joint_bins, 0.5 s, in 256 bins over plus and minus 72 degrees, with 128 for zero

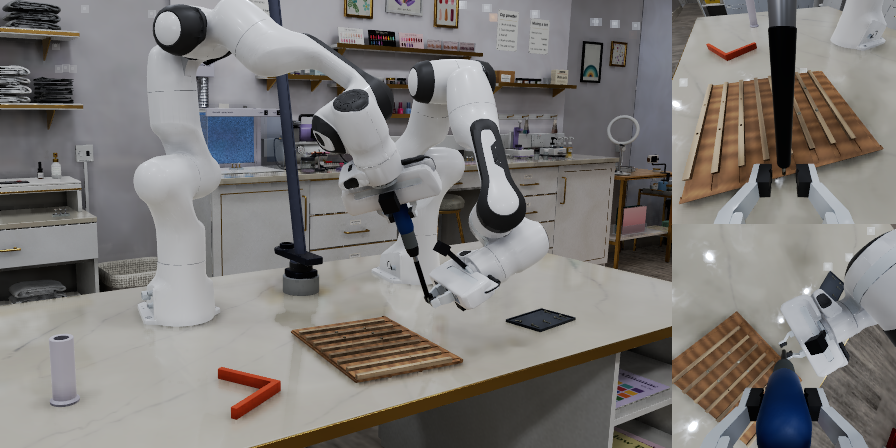R joints 36 -4 -5 135 46 47 -135, 471 -36 284, -12 55 -82, 75 60 29, 34. L joints 24 30 -3 123 78 67 29, 496 38 95, -30 -83 -46, -94 34 0, 20. Camera 1574 -923 509, -82 54 -17, 55 84 1

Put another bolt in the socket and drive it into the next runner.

127 126 128 131 128 127 128 1 127 126 127 129 126 129 128 65
